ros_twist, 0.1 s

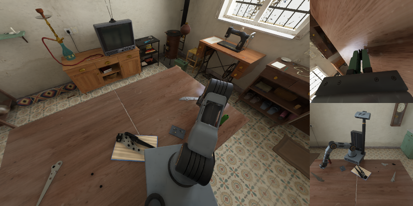R 458 -388 25, 0 -64 -77, -2 77 -64, 9. Base. Camera 15 156 779, 61 -8 -78, -13 -99 0

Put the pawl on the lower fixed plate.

twist: {linear: {x: 0.000, y: 0.000, z: 0.000}, angular: {x: 0.00, y: 0.00, z: 0.00}}
gripper: {position: 0.014}
cmd_vel: {linear: {x: 0.000, y: 0.000}, angular: {z: 0.00}}
